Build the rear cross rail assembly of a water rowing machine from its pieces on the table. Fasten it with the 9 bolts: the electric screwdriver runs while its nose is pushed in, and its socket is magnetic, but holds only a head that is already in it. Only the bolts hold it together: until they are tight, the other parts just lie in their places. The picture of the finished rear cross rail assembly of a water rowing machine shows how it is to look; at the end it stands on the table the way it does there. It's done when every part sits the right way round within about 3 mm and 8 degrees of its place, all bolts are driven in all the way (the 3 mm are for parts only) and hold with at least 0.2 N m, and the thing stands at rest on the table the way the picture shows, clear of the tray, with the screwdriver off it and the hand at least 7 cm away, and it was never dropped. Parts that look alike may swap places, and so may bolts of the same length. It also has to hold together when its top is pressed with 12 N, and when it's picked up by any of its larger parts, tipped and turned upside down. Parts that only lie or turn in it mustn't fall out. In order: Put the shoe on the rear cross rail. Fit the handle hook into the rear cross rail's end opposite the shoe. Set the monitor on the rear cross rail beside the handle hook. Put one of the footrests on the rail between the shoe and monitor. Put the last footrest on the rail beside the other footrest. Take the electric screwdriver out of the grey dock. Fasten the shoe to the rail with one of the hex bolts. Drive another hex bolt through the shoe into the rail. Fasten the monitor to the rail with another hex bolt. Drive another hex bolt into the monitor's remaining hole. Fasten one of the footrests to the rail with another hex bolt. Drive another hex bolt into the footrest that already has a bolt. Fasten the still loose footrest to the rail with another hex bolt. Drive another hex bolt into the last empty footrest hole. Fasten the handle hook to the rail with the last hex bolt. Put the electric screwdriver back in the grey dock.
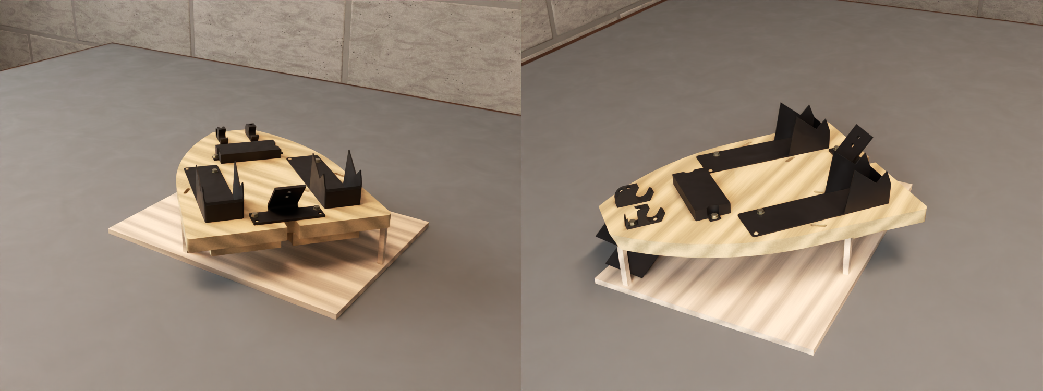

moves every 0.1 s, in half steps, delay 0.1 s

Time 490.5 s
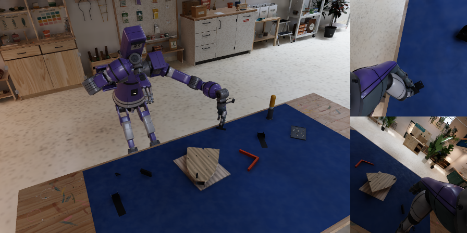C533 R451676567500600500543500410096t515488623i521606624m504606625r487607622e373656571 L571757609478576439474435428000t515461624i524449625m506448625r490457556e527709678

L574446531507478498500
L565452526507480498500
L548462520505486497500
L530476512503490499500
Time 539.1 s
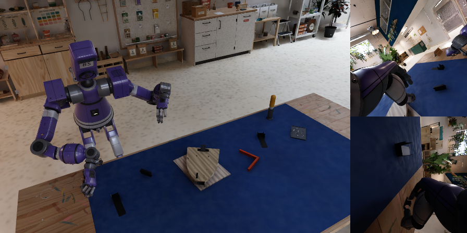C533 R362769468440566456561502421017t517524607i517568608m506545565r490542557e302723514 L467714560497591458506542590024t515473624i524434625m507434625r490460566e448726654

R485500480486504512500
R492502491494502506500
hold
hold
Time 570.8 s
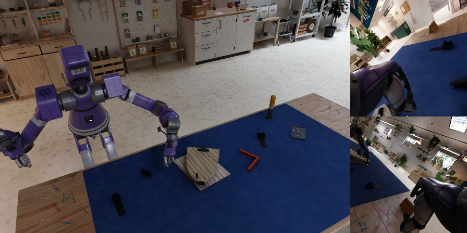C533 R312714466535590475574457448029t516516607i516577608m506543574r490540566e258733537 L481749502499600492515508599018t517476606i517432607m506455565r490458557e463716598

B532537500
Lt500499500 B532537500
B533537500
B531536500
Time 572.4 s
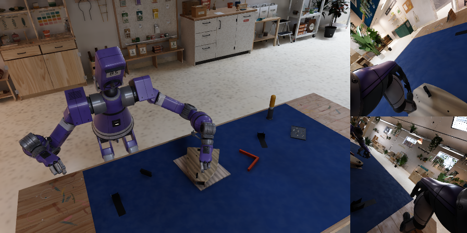C533 R357714453534591475574458448029t516516607i516577608m506543574r490540566e305733523 L526749489499600492515508599018t517476607i517432607m506455565r490458557e511716585

hold
hold
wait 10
L504512501503500503500
L508528502509498505500
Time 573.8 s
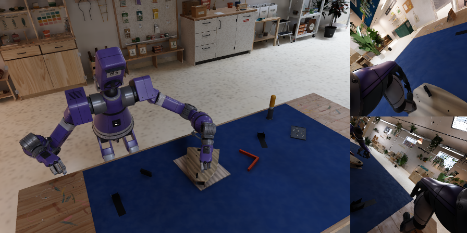C533 R358714453534591475574458448029t516516607i516577608m506543574r490540566e305733523 L527749489499600492515508599018t517476607i517432607m506455565r490458557e511716585

L508538501509498505500
L504540499507500504500
L502540501
L499536502502500501500
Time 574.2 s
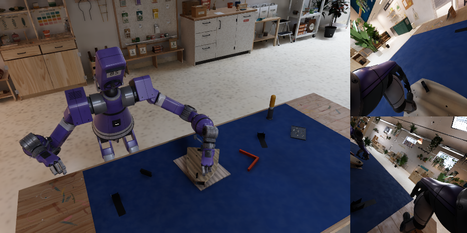C533 R358714453534591475574458448029t516516607i516577608m506543574r490540566e305733523 L528756490495600498515503599018t517476607i517432607m506455565r490458557e510717582

L499530502
L500524500
L500514500
hold
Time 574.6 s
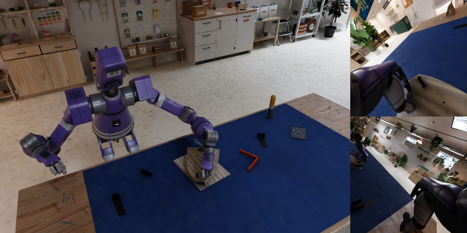C533 R358714453534591475574458448029t516516607i516577608m506543574r490540566e305733523 L528762490495600498515502599018t517476607i517432607m506455565r490458557e508720582

L500500500
L500500500
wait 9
L503502499501498503500
L503504499
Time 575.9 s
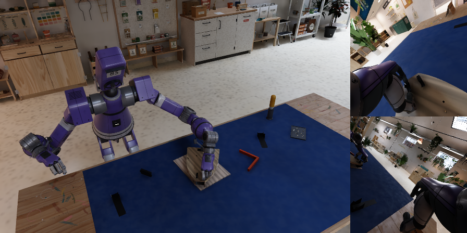C533 R358714453534591475574458448029t516516607i516577608m506543574r490540566e305733523 L528763490494600499514502599018t517476607i517432607m506455565r490458557e508720581

L500506500
L500506500
L500506500
L500504500
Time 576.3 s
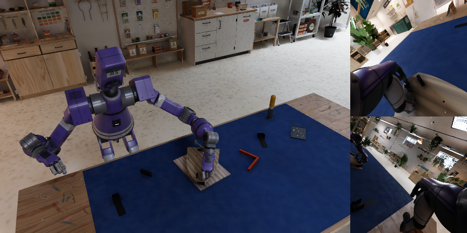C533 R358714453534591475574458448029t516516607i516577608m506543574r490540566e305733523 L528764490494600499514502599018t517476607i517432607m506455565r490458557e508720581

L500504500
L500504500
hold
hold
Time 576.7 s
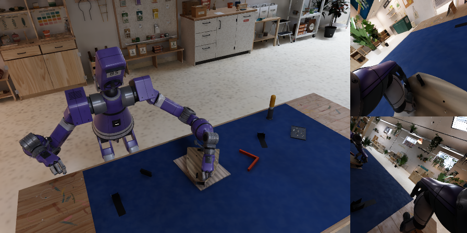C533 R358714453534591475574458448029t516516607i516577608m506543574r490540566e305733523 L528764490494600499514502599018t517476607i517432607m506455565r490458557e508720581

hold
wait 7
Li500502500e492510498
Lt500499500i500501500
Lt500501500i500499500
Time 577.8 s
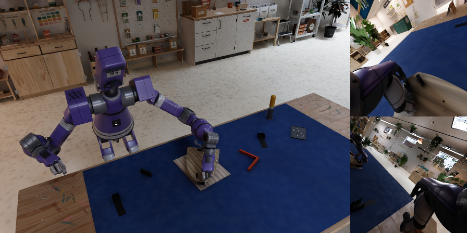C533 R358714453534591475574458448029t516516607i516577608m506543574r490540566e305733523 L528764490494600499514502599018t517476607i517432607m506455565r490458557e507721581

Lt500502500i500499500
Lt500503500i500498500
Lt500503500i500498500
Lt498507501i499493500m500501503r500501503
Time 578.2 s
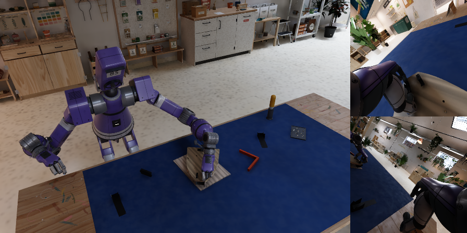C533 R358714453534591475574458448029t516516607i516577608m506543574r490540566e305733523 L528765490494600499514502599021t517479606i517429607m506455565r490458557e507722581

Lt498507500m500501505r500501505
Lt498506500m500501507r500501506
Lt498504500m500500506r500501505
Lt499503500r500501504
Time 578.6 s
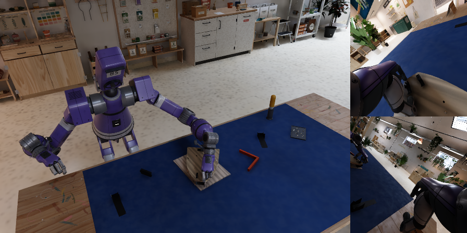C533 R358714453534591475574458448029t516516607i516577608m506543574r490540566e305733523 L528764490494600499514502599029t515484607i516423607m506457571r490459563e507722580

Lm500500502
hold
Lt501502499
Lt501501499
L501502503
L501494503
L501482504
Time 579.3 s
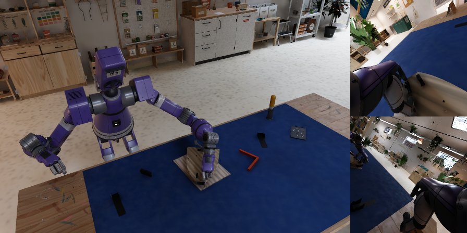C533 R358714453534591475574458448029t516516607i516577608m506543574r490540566e305733523 L528764490494600499514502599030t515485607i516423607m506457574r490460566e507721580

L502464501t501500499
L504452499t501499499
L509450497t500499500
L513454498
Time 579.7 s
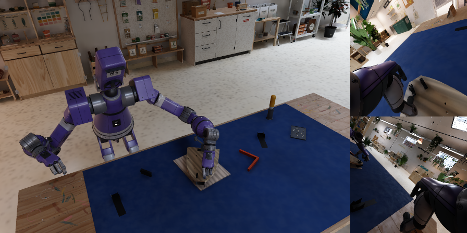C533 R358714453534591475574458448029t516516607i516577608m506543574r490540566e305733523 L529757490494600499514502599029t516484607i516423607m506457574r490460566e509719581

L509470499
hold
hold
hold
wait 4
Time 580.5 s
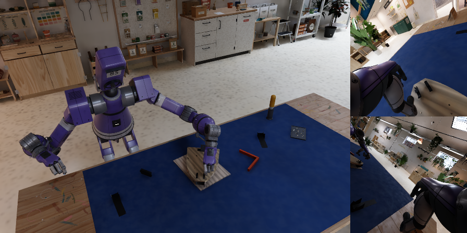C533 R358714453534591475574458448029t516516607i516577608m506543574r490540566e305733523 L530752490494600499514502599029t516484607i516423607m506457574r490460566e510717580

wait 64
Lt501500501i500498503
Lt502505508i499492511
Lt501514515i498482516
Lt497523515i499477513
Lt496522508i500482505
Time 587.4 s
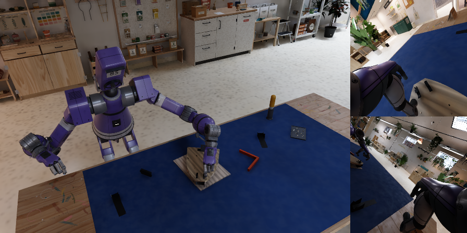C533 R358714453534591475574458448029t516516607i516577608m506543574r490540566e305733523 L530752490494600499514502599046t517493619i514408622m506457574r490460566e510717580

Lt500514501i501492500
Lt501506498i501498499
hold
hold
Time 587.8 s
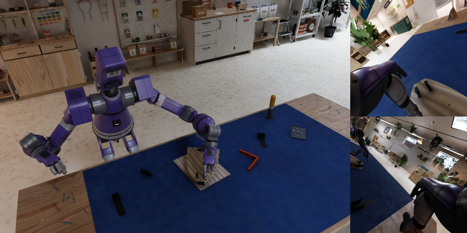C533 R358714453534591475574458448029t516516607i516577608m506543574r490540566e305733523 L530752490494600499514502599069t516511623i515397625m506457574r490460566e510717580

L495500503498502499500t499492501i500504500
L479500506498504499500t500486502i500509501
L458500513496508499500t500483502i500510500
L434502522493514496500t500486501
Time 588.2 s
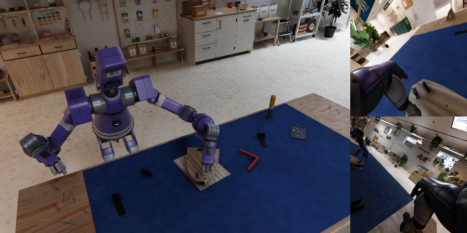C533 R358714453534591475574458448029t516516607i516577608m506543574r490540566e305733523 L527752490494600498516503599055t515502624i515408627m506457574r490460566e510717581

L416502531489520494500t500495500
L406500537485528493500t500499500i500495499
L401500539484534492500t500499500i500498500
L396504540480540489500t499500500
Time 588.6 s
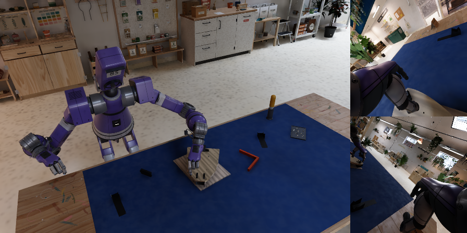C533 R358714453534591475574458448029t516516607i516577608m506543574r490540566e305733523 L510752497499599490532510594046t515494625i515408626m506457574r490460566e508719593

L402504537478544489500t500506500i500498500
L408504535477546488500t500509500i500497500
L416504531475548487500i500497500
L422506527475550487500t500507500i500495500
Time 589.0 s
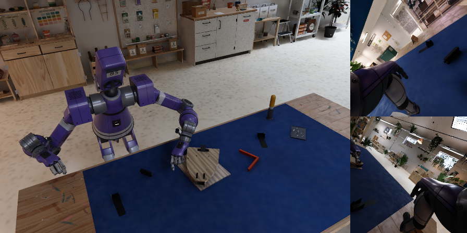C533 R358714453534591475574458448029t516516607i516577608m506543574r490540566e305733523 L490753504502597474561519577054t515500625i515406626m506457574r490460566e505719605

L429504525477548488500t500506500i500495500
L431504524477548486500
L438502524475548486500i500499500
L441502525475550487500
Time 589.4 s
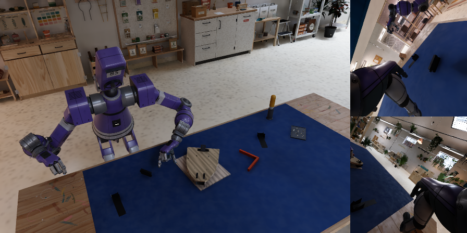C533 R358714453534591475574458448029t516516607i516577608m506543574r490540566e305733523 L473753508500589455587522544064t515507625i515400626m506457574r490460566e502720611

L446504524477550488500
L448506523477548486500
L448504523475548486500
L451502522475548486500
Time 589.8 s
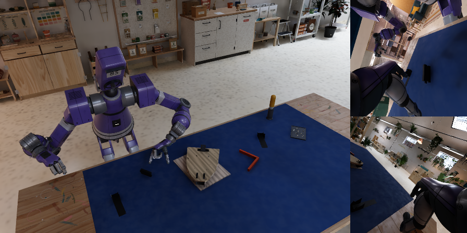C533 R358714453534591475574458448029t516516607i516577608m506543574r490540566e305733523 L463754512491582443598518512063t515507625i515400626m506457574r490460566e501722612

L452502518475548486500
L457502515477548488500
L463502515478544489500
L471502512482536490500
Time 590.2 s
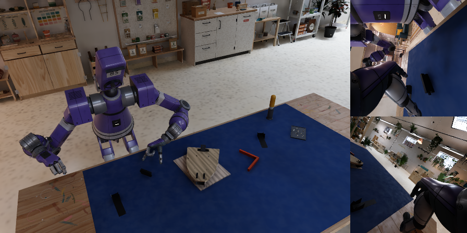C533 R358714453534591475574458448029t516516607i516577608m506543574r490540566e305733523 L453754516478572435597508475063t515507625i515400626m506457574r490460566e500724610

L479502508488524492500
L486502504493516496500
L492500504496510499500
hold
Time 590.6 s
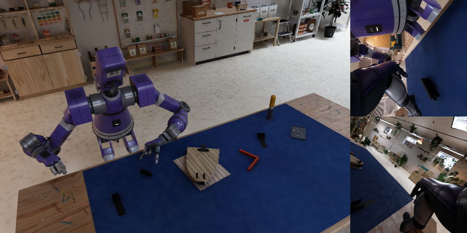C533 R358714453534591475574458448029t516516607i516577608m506543574r490540566e305733523 L449754517470568433591500460063t515507625i515400626m506457574r490460566e500725607

hold
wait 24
L498504499
L492518498501502498500
L487536494
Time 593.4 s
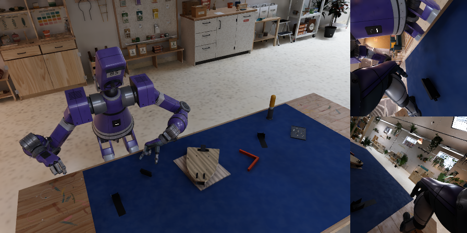C533 R358714453534591475574458448029t516516607i516577608m506543574r490540566e305733523 L448754517470568433591500459063t515507625i515400626m506457574r490460566e500725607

L484548491500504500500
L482554490500504500500
L486548491500504500500
L490540491
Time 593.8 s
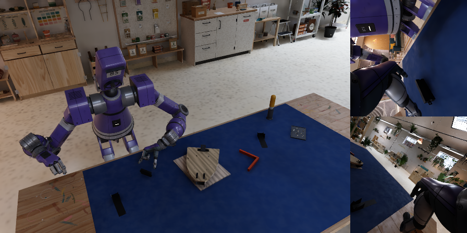C533 R358714453534591475574458448029t516516607i516577608m506543574r490540566e305733523 L445763516468568434590500457063t515507625i515400626m506457574r490460566e496730605

L494532492
L496526492
L497518495
L499512496
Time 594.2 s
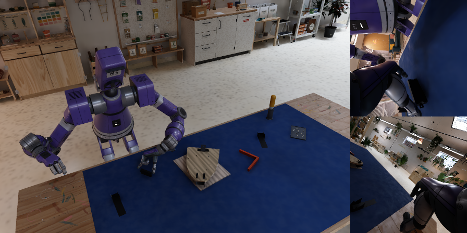C533 R358714453534591475574458448029t516516607i516577608m506543574r490540566e305733523 L444770514468568435590500456063t515507625i515400626m506457574r490460566e493734603

L499508497
hold
hold
hold
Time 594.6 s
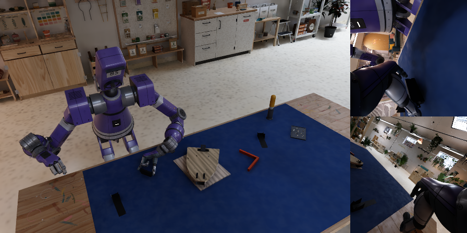C533 R358714453534591475574458448029t516516607i516577608m506543574r490540566e305733523 L444772513468568435590500456063t515507625i515400626m506457574r490460566e493734603

Li500499500
Lt500496500i500503500
Li500503500
hold
Lt500497500i500498499
Lt500497499i500496498
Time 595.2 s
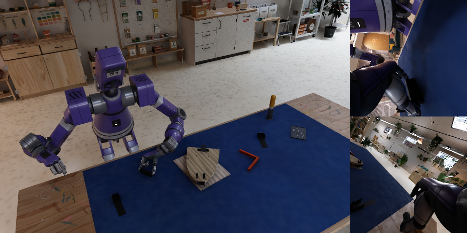C533 R358714453534591475574458448029t516516607i516577608m506543574r490540566e305733523 L443772513468568435590500456056t515503625i515407627m506457574r490460566e493734603

Lt500497500i500492498
Lt500496500i500491498
Lt500495500
hold
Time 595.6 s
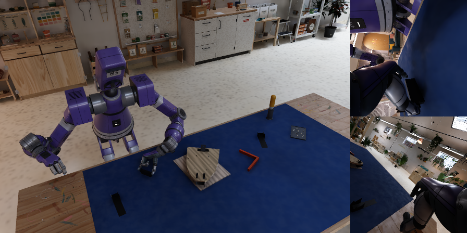C533 R358714453534591475574458448029t516516607i516577608m506543574r490540566e305733523 L444772513468568435590500456055t515499625i515400626m506457574r490460566e493734603

Lt500496500
Lt500495500
hold
Lt500496500
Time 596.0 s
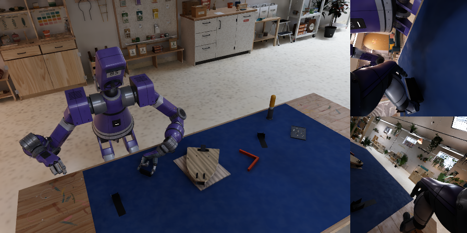C533 R358714453534591475574458448029t516516607i516577608m506543574r490540566e305733523 L444772513468568435590500456051t515493624i515398625m506457574r490460566e493734603

Lt500496500
Lt500496500
hold
Lt500497500
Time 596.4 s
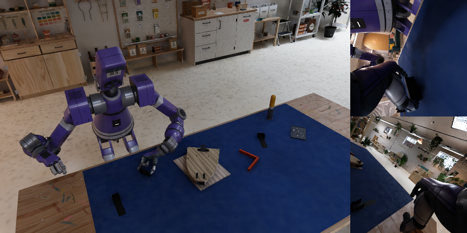C533 R358714453534591475574458448029t516516607i516577608m506543574r490540566e305733523 L444772513468568435590500456047t515489624i515398625m506457574r490460566e493734603

Lt500497500
hold
hold
Lt500498500
hold
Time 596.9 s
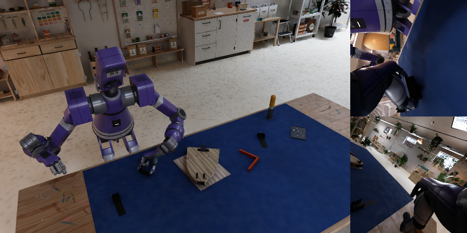C533 R358714453534591475574458448029t516516607i516577608m506543574r490540566e305733523 L444772513468568435590500456045t515487625i515398625m506457574r490460566e493734603

Lt500516500i500507501
Lt500524499i500502500
Lt500521499
Lt500508499
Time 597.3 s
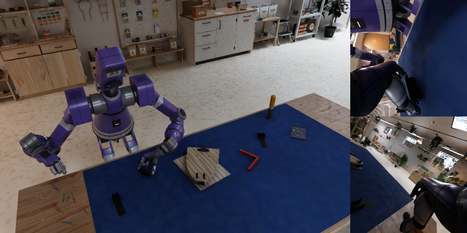C533 R358714453534591475574458448029t516516607i516577608m506543574r490540566e305733523 L443772513468568435590500456060t515504625i515402625m506457574r490460566e493734603

hold
Lt500498500
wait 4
L500494500
L502488501
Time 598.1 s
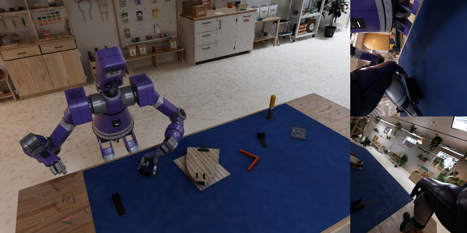C533 R358714453534591475574458448029t516516607i516577608m506543574r490540566e305733523 L443772513468568435590500456064t515507624i515400625m506457574r490460566e493734603

L504482501
L503480503
L505474504
L510468508
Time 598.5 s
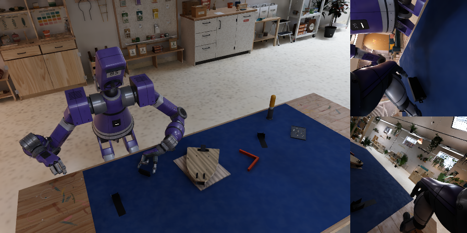C533 R358714453534591475574458448029t516516607i516577608m506543574r490540566e305733523 L444768514468568435590500456064t515507624i515400625m506457574r490460566e494733603

L514456509
L519446513
L518448510
L514460509
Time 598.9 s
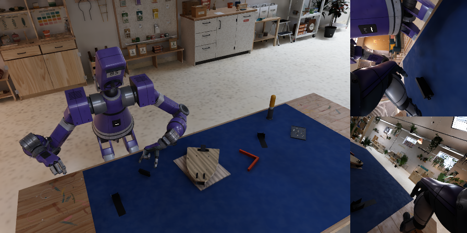C533 R358714453534591475574458448029t516516607i516577608m506543574r490540566e305733523 L447758516468569435590500456064t515507624i515400625m506457574r490460566e498729604

L509474505
hold
hold
hold
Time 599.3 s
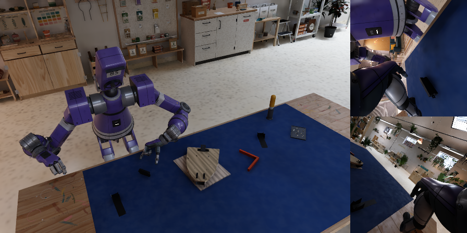C533 R358714453534591475574458448029t516516607i516577608m506543574r490540566e305733523 L449754517468568435590500456064t515507624i515400625m506457574r490460566e500726605

L500500500
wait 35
L498500499
L489500501
L484500503498498499500
L489500503
hold
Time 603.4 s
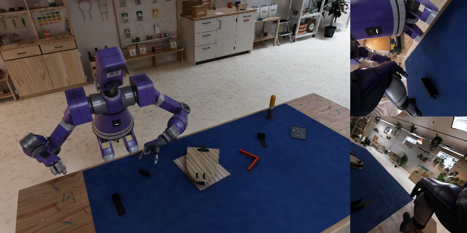C533 R358714453534591475574458448029t516516607i516577608m506543574r490540566e305733523 L447754517468568434590499456064t515507624i515400625m506457574r490460566e500726605

hold
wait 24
L498502499
L494514498
L489532496
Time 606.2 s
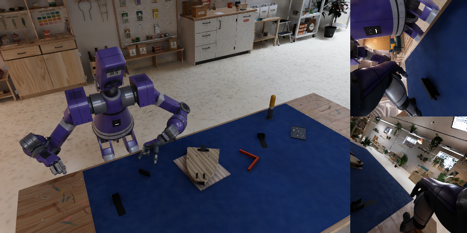C533 R358714453534591475574458448029t516516607i516577608m506543574r490540566e305733523 L446754517469568434590499457064t515507624i515400625m506457574r490460566e500726606

L483546494502500501500
L482552492
L484548491
L490542492
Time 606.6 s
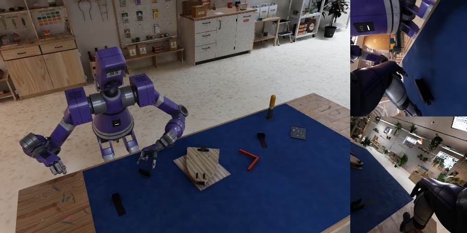C533 R358714453534591475574458448029t516516607i516577608m506543574r490540566e305733523 L443764516468568434590500456064t515507624i515400625m506457574r490460566e496731605

L494534494
L496526492
L496520492
L496516492
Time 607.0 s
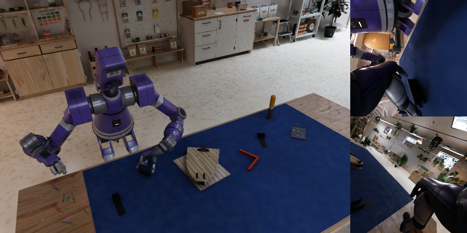C533 R358714453534591475574458448029t516516607i516577608m506543574r490540566e305733523 L442770514468568434590500456064t515507624i515400625m506457574r490460566e493734604

hold
L501502498
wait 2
L500500500
Lt500493500i500507500
hold
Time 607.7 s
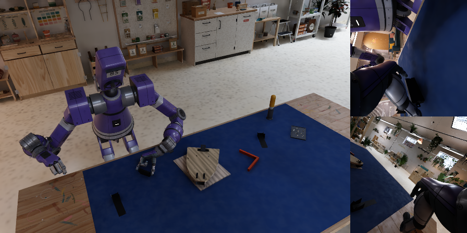C533 R358714453534591475574458448029t516516607i516577608m506543574r490540566e305733523 L441772513468568434590500457064t515507624i515400625m506457574r490460566e492735603

Lt500494500i500506500
Lt500494500i500506500
Lt500493500i500507500
Lt500493500i500502500
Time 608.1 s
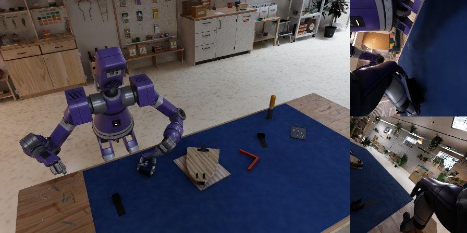C533 R358714453534591475574458448029t516516607i516577608m506543574r490540566e305733523 L441772513468568434590500457053t515499624i515408625m506457574r490460566e492735603

Lt500494500
Li500506501
Lt500493500i500513500m500500498r500499498
Lt500492500i501516500m500500497r500500497
